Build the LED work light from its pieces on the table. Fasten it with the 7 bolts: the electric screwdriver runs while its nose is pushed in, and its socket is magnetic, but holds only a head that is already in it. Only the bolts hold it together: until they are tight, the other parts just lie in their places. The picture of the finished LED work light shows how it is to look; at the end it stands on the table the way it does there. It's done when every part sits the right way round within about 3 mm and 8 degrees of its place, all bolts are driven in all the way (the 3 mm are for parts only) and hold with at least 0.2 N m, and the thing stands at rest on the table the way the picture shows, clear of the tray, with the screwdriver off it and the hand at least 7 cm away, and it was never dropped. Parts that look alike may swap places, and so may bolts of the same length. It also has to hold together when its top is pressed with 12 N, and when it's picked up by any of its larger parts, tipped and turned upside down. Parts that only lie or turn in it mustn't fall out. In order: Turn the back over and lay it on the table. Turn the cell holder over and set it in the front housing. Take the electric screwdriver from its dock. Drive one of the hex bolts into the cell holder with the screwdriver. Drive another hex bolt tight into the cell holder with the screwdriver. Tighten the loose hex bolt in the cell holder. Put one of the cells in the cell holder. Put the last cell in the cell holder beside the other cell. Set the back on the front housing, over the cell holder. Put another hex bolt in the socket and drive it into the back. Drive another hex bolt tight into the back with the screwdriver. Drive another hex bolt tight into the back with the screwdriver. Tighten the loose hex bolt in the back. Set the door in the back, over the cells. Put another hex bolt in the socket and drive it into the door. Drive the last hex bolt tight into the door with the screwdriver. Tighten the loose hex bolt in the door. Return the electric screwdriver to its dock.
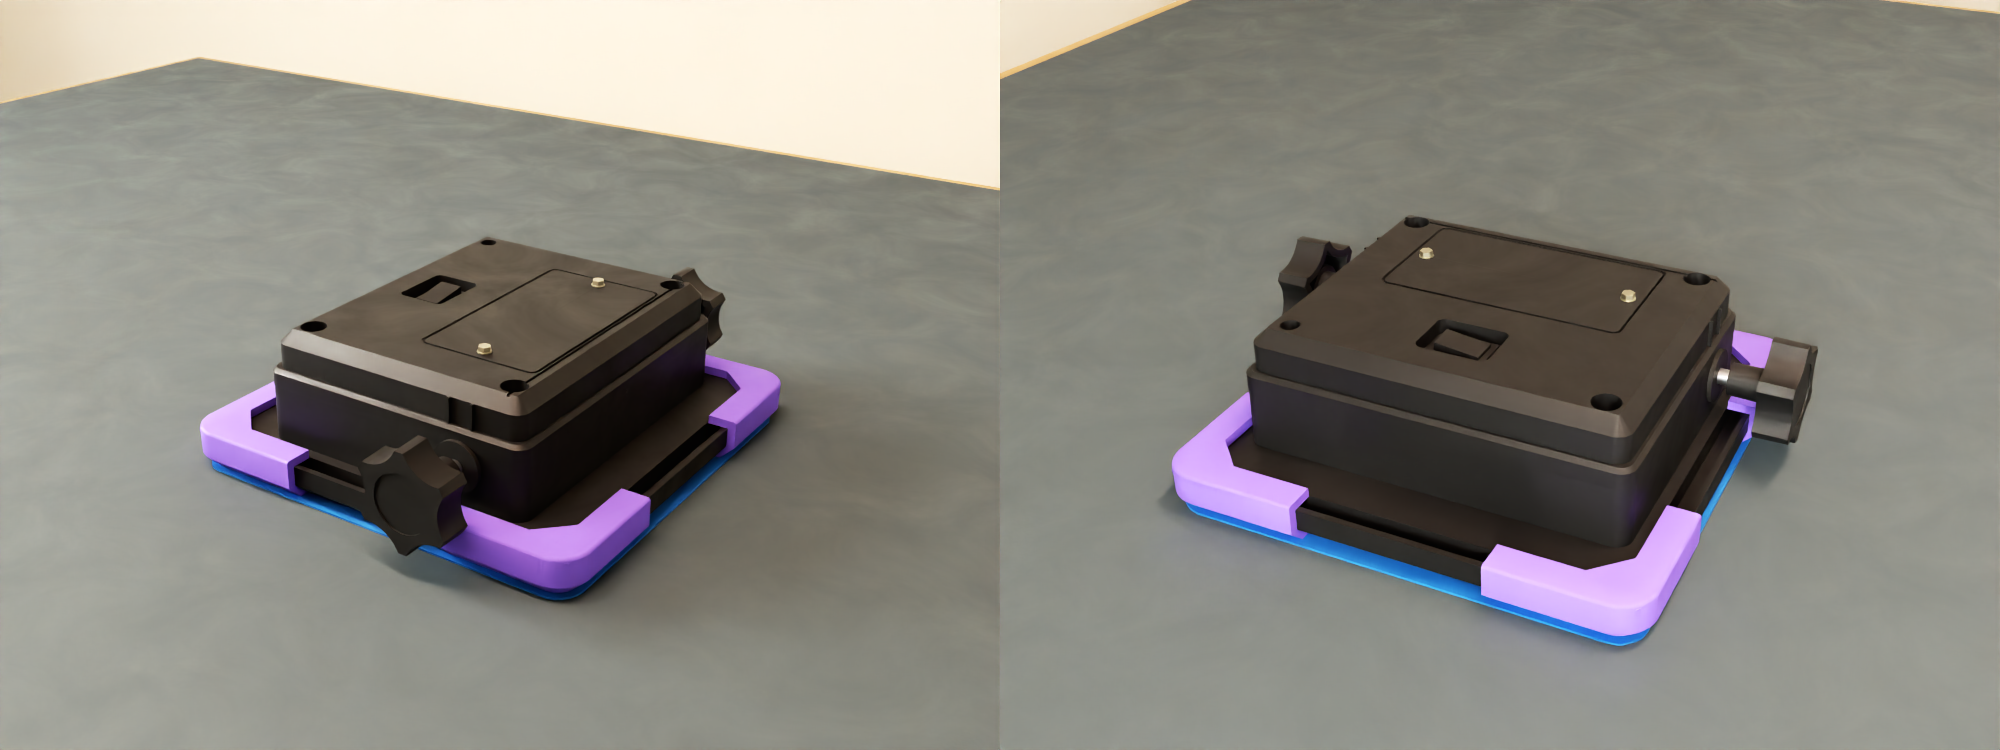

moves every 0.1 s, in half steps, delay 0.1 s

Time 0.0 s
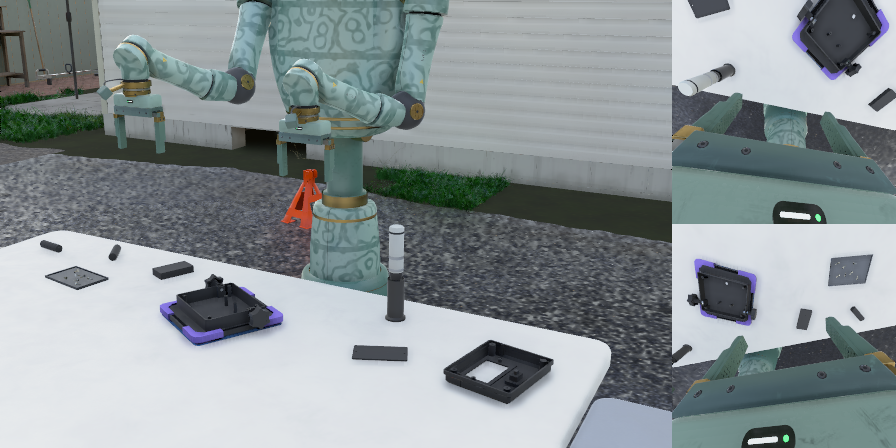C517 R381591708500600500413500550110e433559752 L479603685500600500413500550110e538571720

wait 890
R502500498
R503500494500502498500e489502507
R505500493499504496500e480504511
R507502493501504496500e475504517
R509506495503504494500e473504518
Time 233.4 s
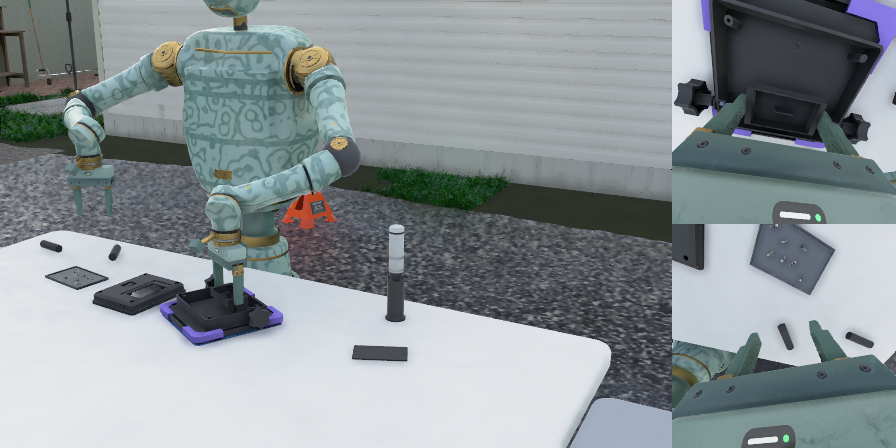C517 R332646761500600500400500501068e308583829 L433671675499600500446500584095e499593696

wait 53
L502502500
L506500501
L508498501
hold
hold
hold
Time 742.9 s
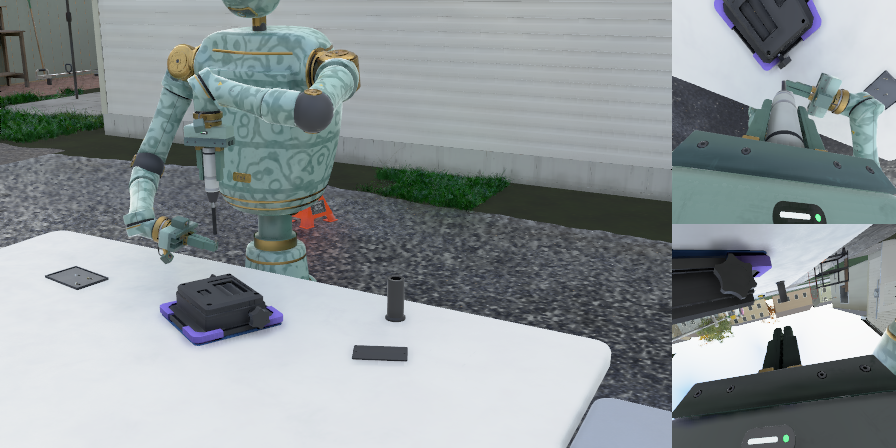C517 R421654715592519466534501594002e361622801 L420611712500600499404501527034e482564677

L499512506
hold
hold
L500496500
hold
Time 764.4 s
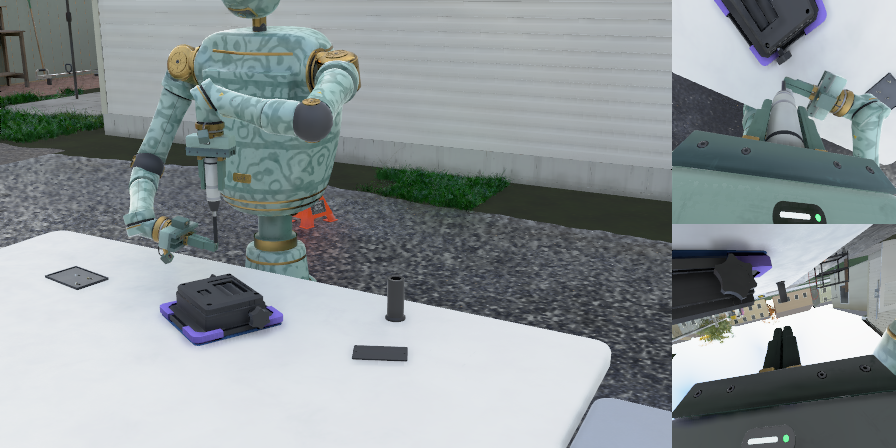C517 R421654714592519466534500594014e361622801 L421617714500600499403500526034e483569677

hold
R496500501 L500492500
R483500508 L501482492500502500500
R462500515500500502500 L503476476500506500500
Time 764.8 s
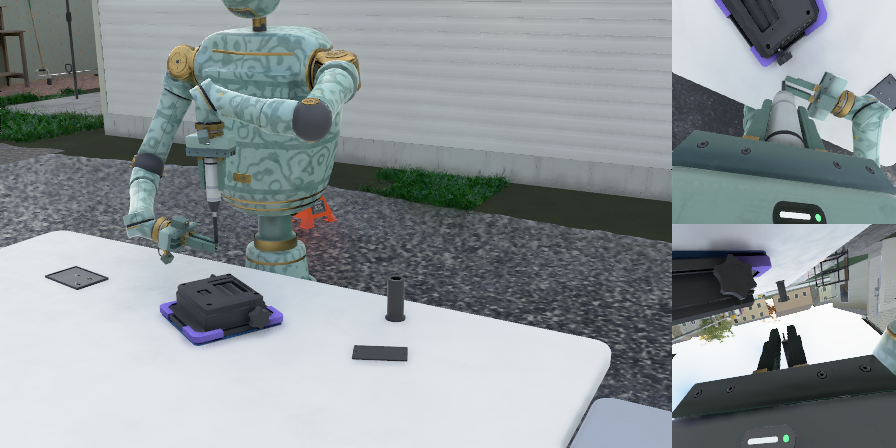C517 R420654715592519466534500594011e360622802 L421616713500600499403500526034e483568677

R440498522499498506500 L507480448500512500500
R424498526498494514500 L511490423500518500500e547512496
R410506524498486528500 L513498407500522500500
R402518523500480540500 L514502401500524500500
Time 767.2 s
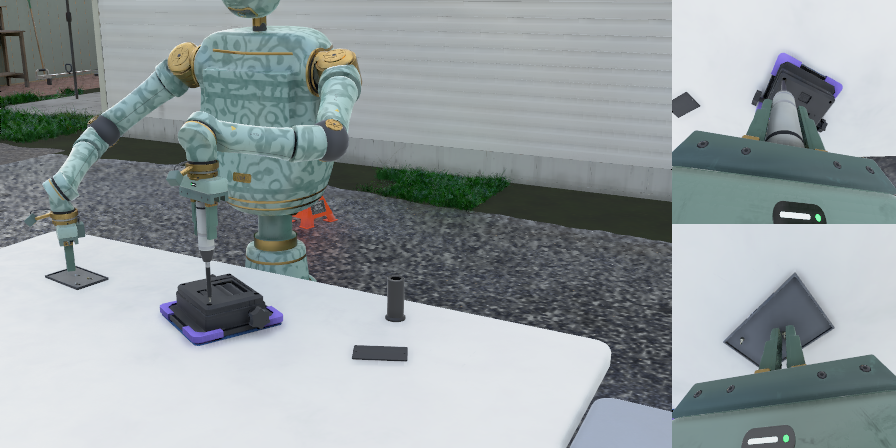C517 R319678741501600501460500592008e330597807 L426626649500600499429500570034e492581680

hold
hold
hold
hold
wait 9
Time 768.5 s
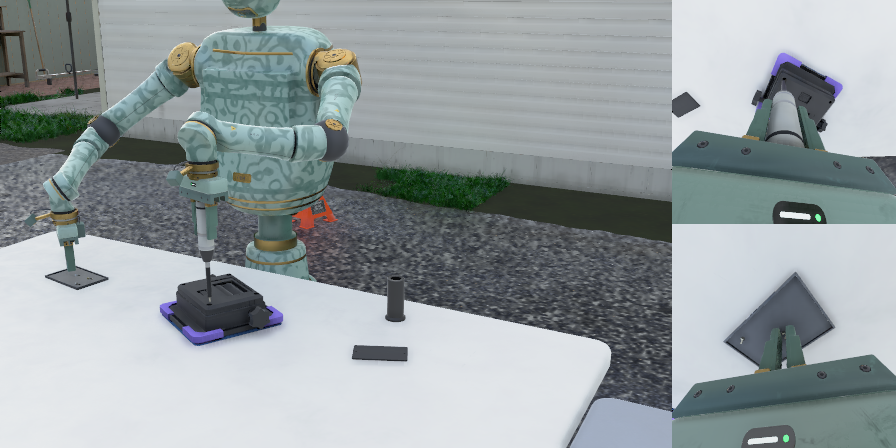C517 R320678741501600500460500592008e330597807 L426626649500600499429500570034e492581680

hold
hold
hold
hold
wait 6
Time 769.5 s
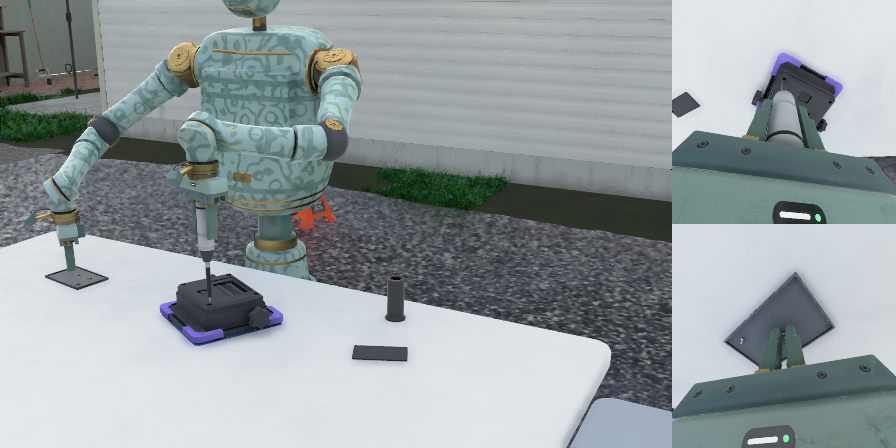C517 R320678741501600500460500592008e330597807 L426626649500600499429500570034e492581680

hold
hold
hold
hold
hold
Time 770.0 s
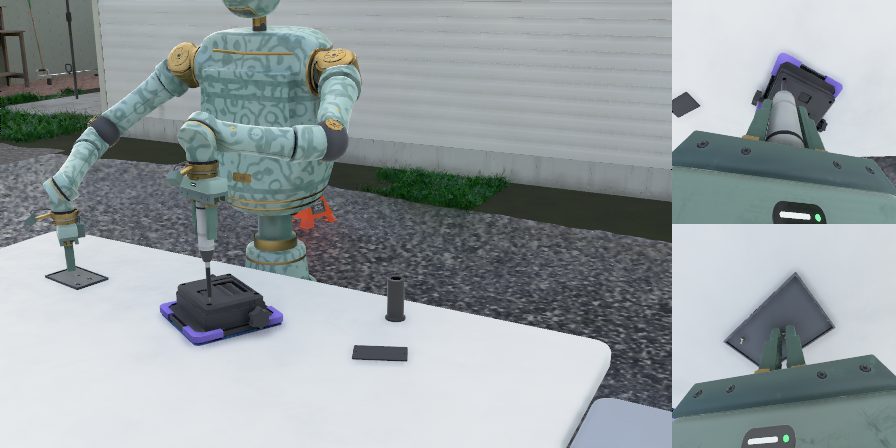C517 R320678741501600500460500592008e330597807 L426626649500600499429500570034e492581680

hold
hold
hold
hold
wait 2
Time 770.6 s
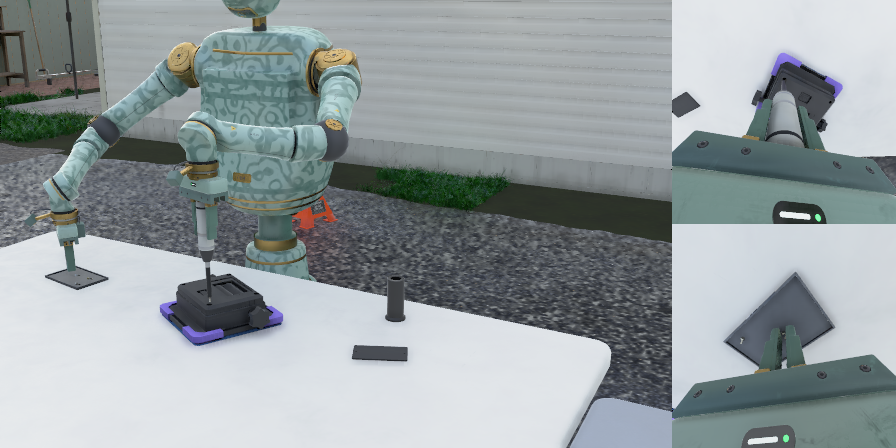C517 R320678741501600500460500592008e330597807 L426626649500600499429500570034e492581680

hold
hold
hold
hold
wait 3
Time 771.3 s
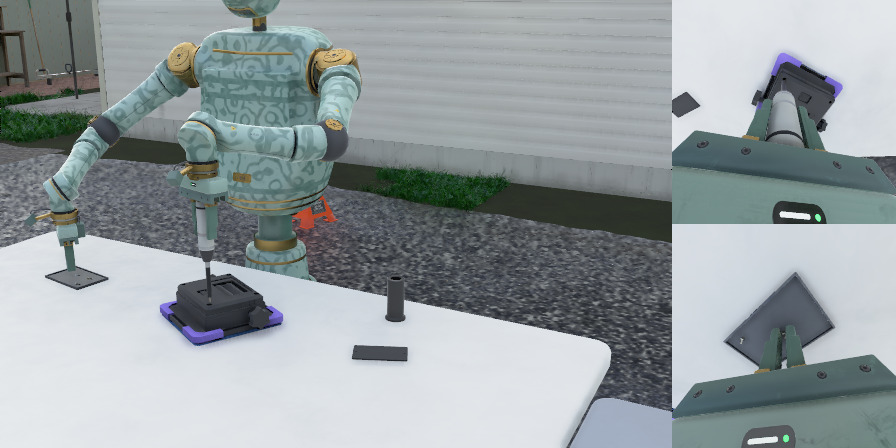C517 R320678741501600500460500592008e330597807 L426626649500600499429500570034e492581680

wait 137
R506502503 L500500500
R519508507500502500500 L500508500
R527514510500504500500 L498514502
R523514509500504500500 L498514502
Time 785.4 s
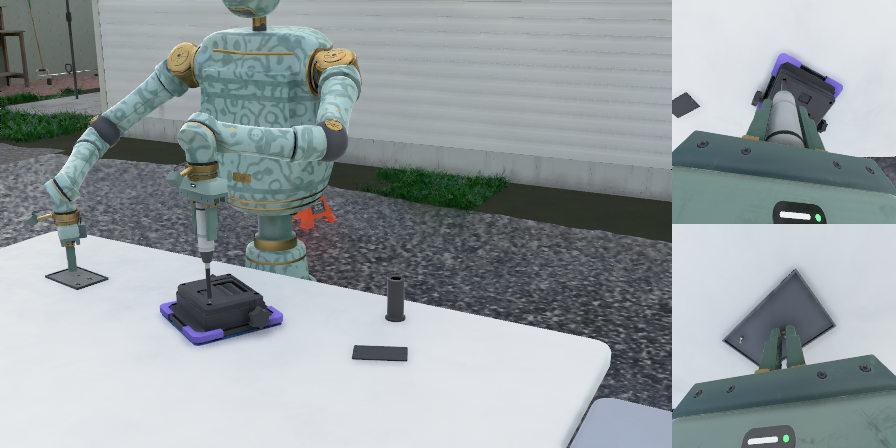C517 R322679741501600500461500592008e330598808 L426628648500600499429500570034e491582680

R515512506500504500500 L498510502e495514507
R510512503 L498508502
R504510503 L500506502
R500506502 L500506500
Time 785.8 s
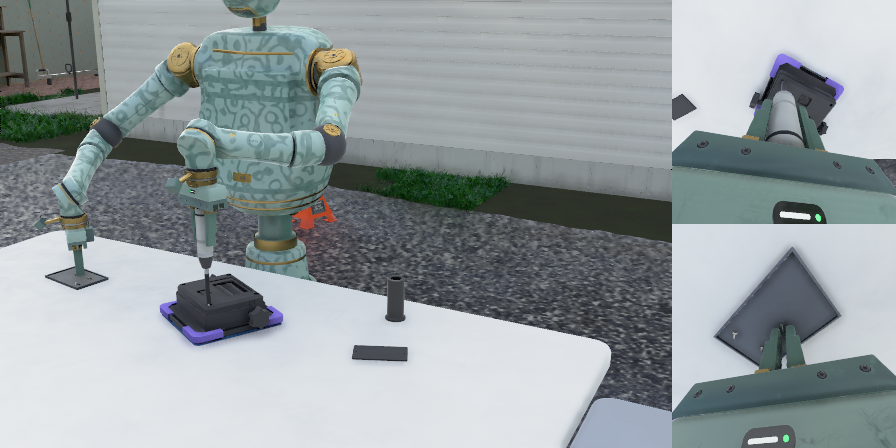C517 R325682742501600501463500593008e331599808 L426631649499600499429500570034e490584681

L500504500
L500506502
hold
hold
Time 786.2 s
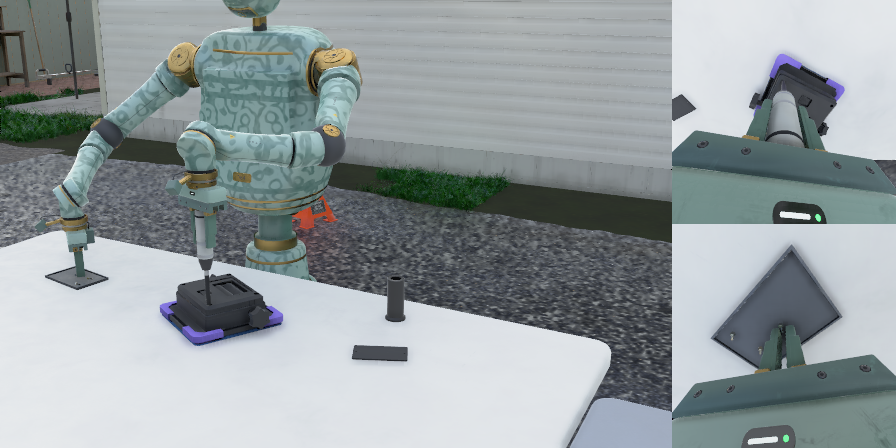C517 R325683743501600500463500593008e331600808 L425631649500600499429501570034e490584681

hold
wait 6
R502498500500500500492
hold
R500500500
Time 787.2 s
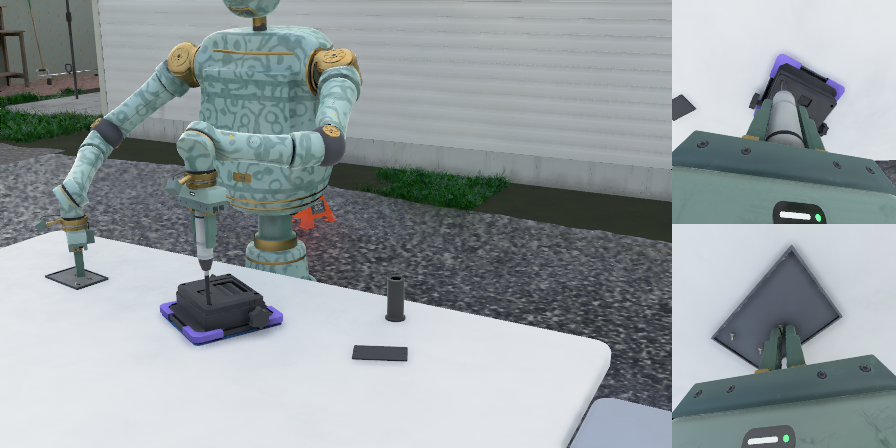C517 R325683743501600500463500593001e331600808 L425631649500600499429501570034e490584681

hold
hold
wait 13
L502500500
L502496502
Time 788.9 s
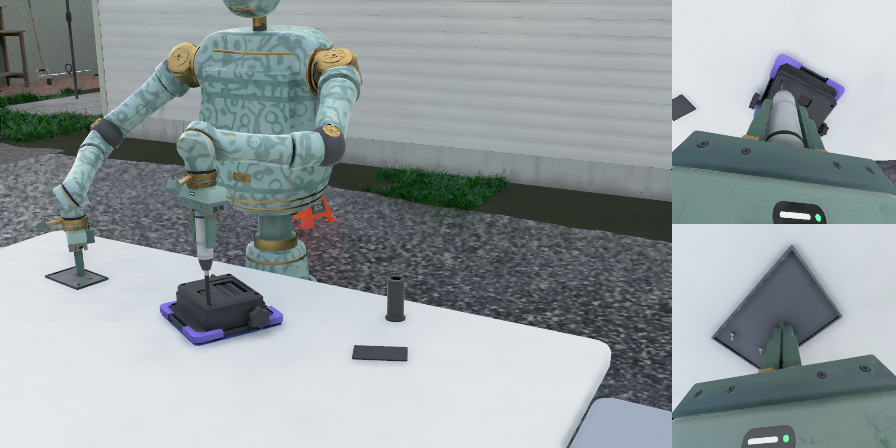C517 R325683742501600500463500593002e331600808 L425631649500600499429501570034e490584681

L502496502
hold
L500500500
L500502500
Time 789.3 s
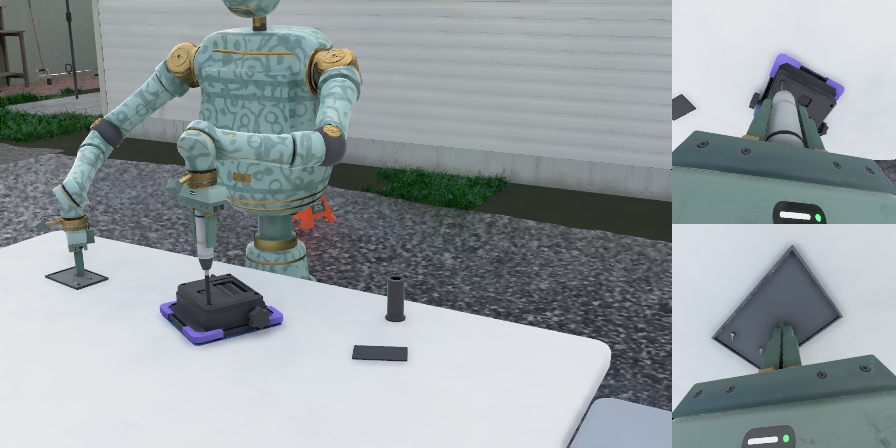C517 R325683742501600501463500593002e331600808 L426631649499600499429500570034e490584681

L500502502
hold
hold
L500496500
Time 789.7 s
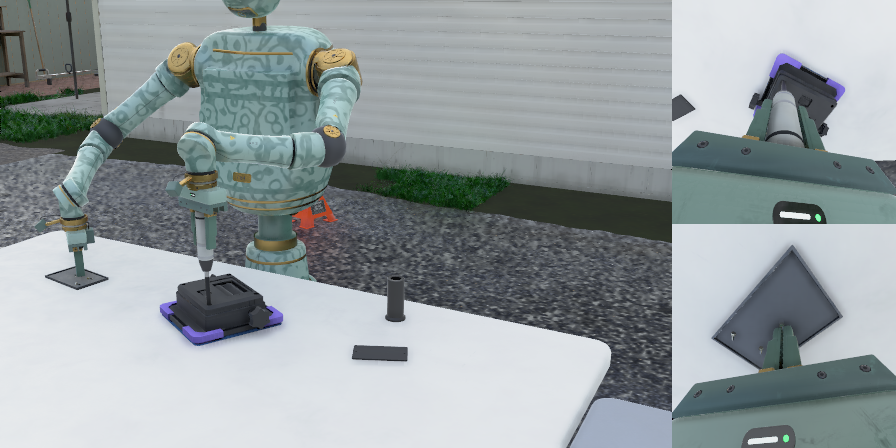C517 R325683742501600501463500593002e331600808 L426632649500600499429501570034e490584682

hold
hold
hold
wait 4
L500502500
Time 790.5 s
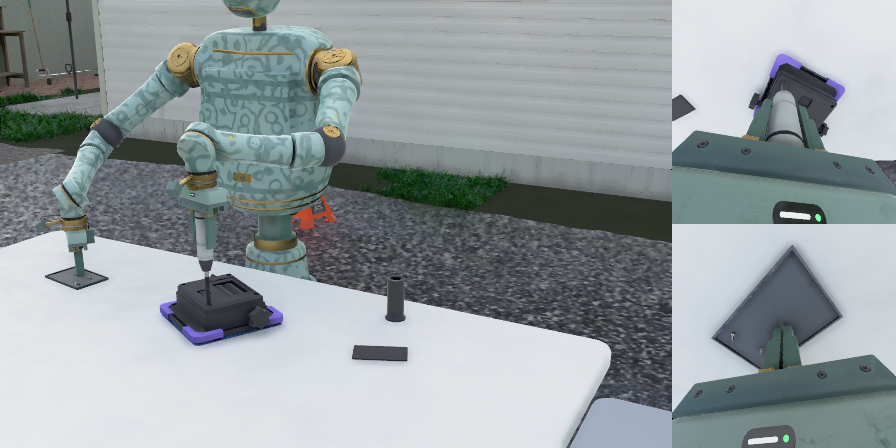C517 R325683742501600501463500593002e331600808 L425632649500600499429500570034e490584682

L502508500
L502510500
L500506500
L500504502
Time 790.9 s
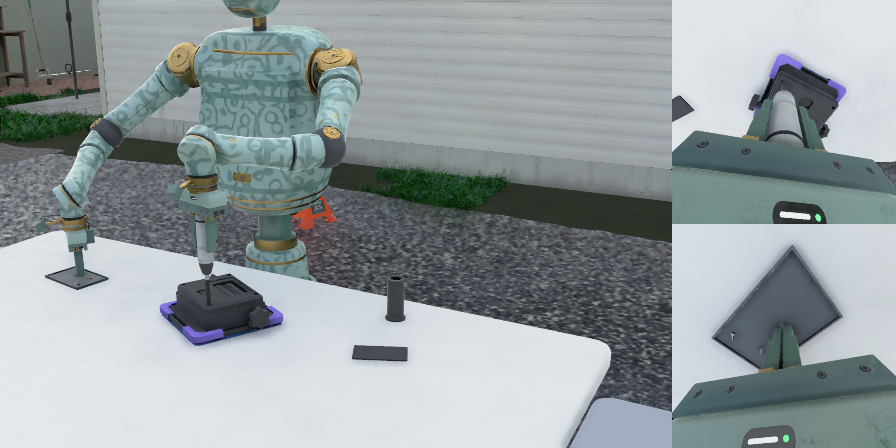C517 R325683742501600501463500593002e331600808 L426634648500600499429500570034e490585682

L501504504
hold
hold
hold
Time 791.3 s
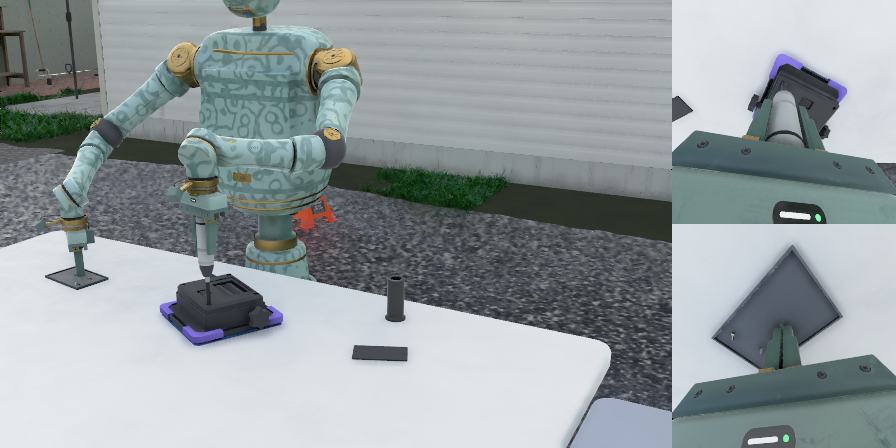C517 R325683742501600501463500593002e331600808 L426635649499600499429501570034e490586682

hold
hold
hold
hold
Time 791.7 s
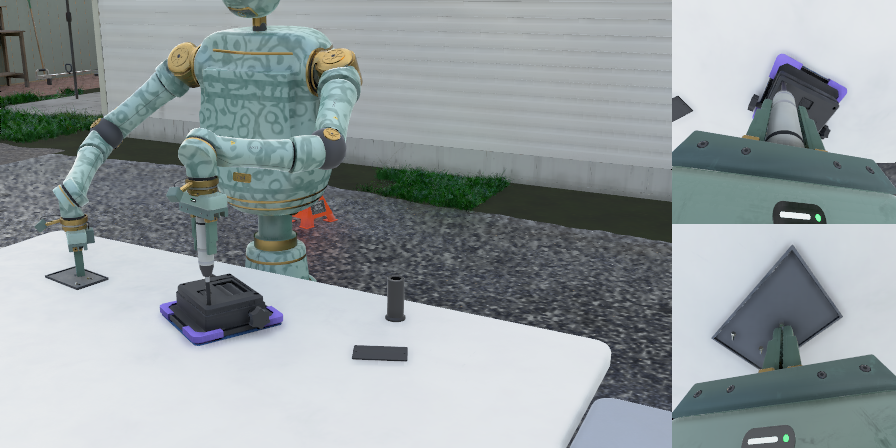C517 R325683742501600501463500593002e331600808 L426635649499600499429500570034e490586682

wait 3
R502496502 L500498502
R502480500 L500502500
R502462500 L500504500
R500442500 L500504502
R502432498498498500500 L499506504
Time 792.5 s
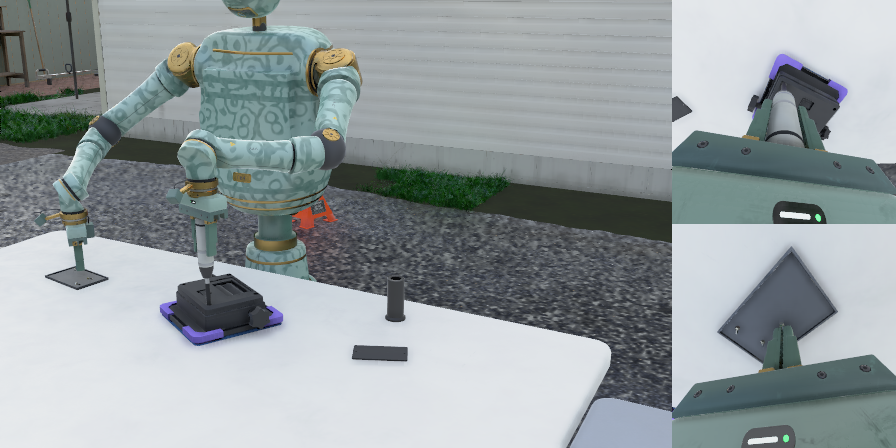C517 R325676742501600500463500593002e329596810 L426635649500600499429501570034e490586682

R513430492492490499500 L500510502
R530438486484480498500 L502512502
R560460474468462498500
R586480463454448500500
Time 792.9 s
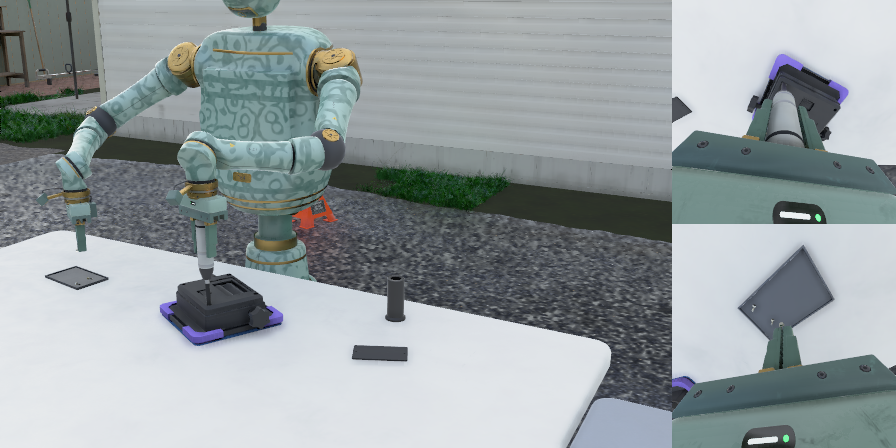C517 R332663739503599488450512586002e326592816 L426636649500600498429501570034e490587683

R601490459446440499500
R605490458444438498500 L502508500
R609492459442436498500
R610490461442436498500 L502506500
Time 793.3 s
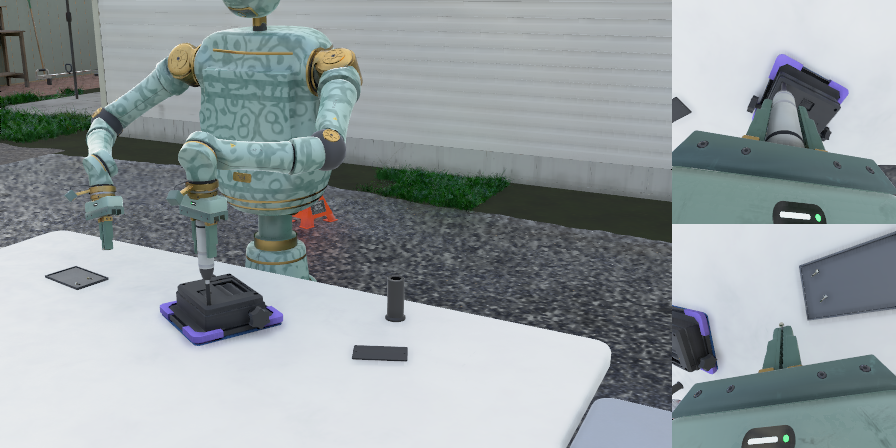C517 R353661731516588454420539545002e329595824 L426637649499600498429501570034e490587683

R612486463442438498500 L500506502
R612484467444438498500
R603486472448444499500
R592490474452448497500
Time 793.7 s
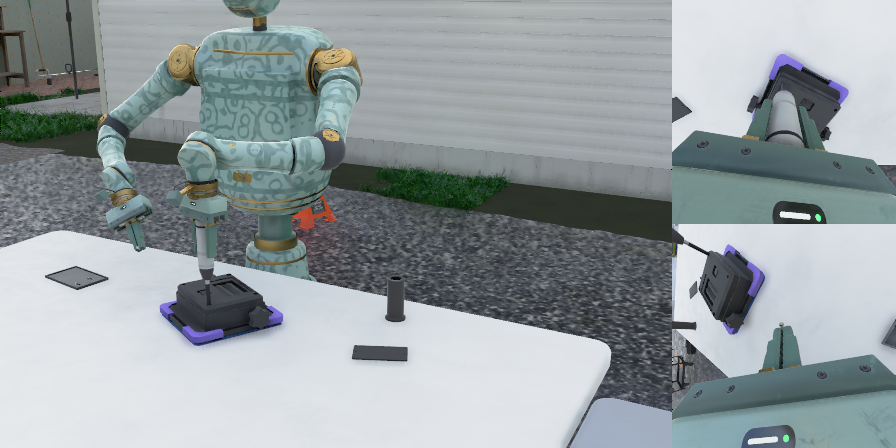C517 R376659724542565437412547490002e332599824 L426636649500600498429501570034e490587683

R586494478456452498500 L500504502
R582494477458454500500e530540474 L500504500
R582492479458454500500e559566484
R592490480454448500500 L500504500502502502500
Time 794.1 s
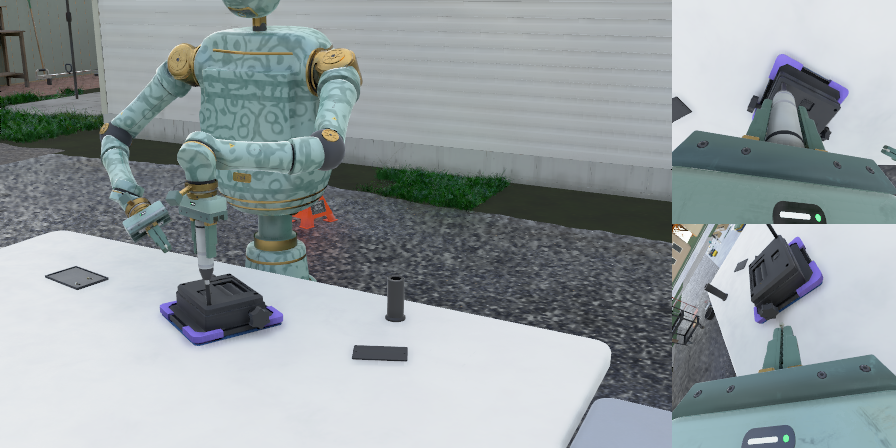C517 R393657719564545438423537448002e338607819 L425636649500600499429501570034e490587683

R602488480448442499500 L502504502
R600488480448444499500
R589490484452448499500 L500502502
R570492490462458501500
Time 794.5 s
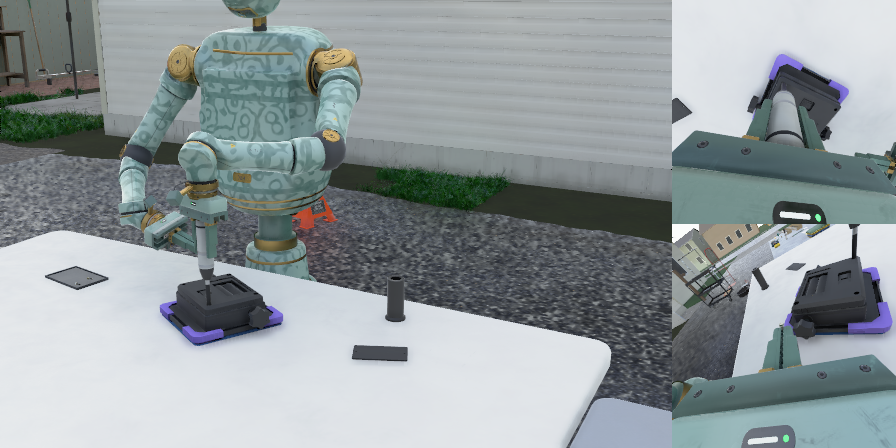C517 R413655715587524456452511413002e354619807 L426636649500600499429501571034e490587683

R551496493474470500500
R529498496486482500500
hold
hold
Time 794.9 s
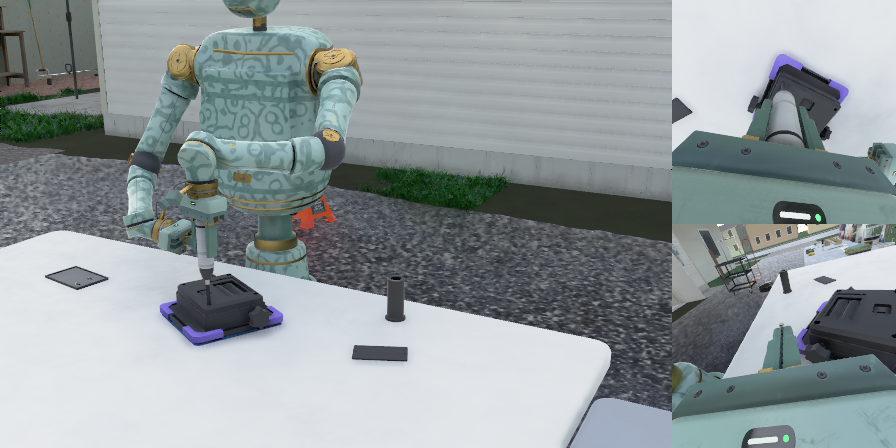C517 R421654714592519467466500406002e358621800 L426636649500600499429501571034e490587683

hold
hold
R500500500498500500500
hold
hold
